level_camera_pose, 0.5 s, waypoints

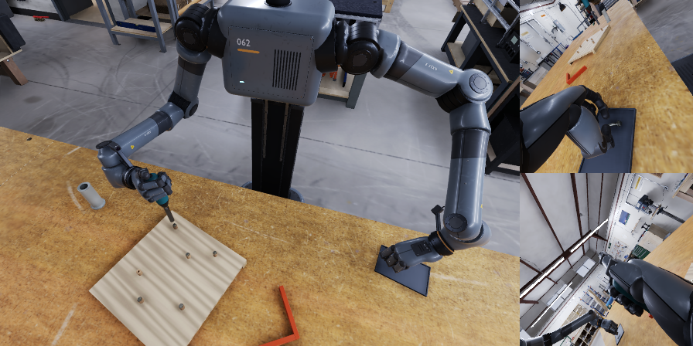R -205 500 413, 96 -24 16, 12 -17 -98, 0, tips 69 94 79, 24 40 80, 6 36 75, -12 29 66. L 421 759 298, 0 100 0, 99 0 17, 2, tips 17 -34 108, 25 -60 109, 6 -44 75, -13 -40 67. Base. Camera 1542, 1 76 65, 100 -2 0
R449625353596476516512483402000t500500500i500500500m500500500r500500500 L605690324500600500599500517002t500500500i500500500m500500500r500500500 B500500500

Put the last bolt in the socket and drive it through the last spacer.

R449625353596477516512483402000t497502500i500500495m500502495r500503495 L605695326500600500599500517001i500501500
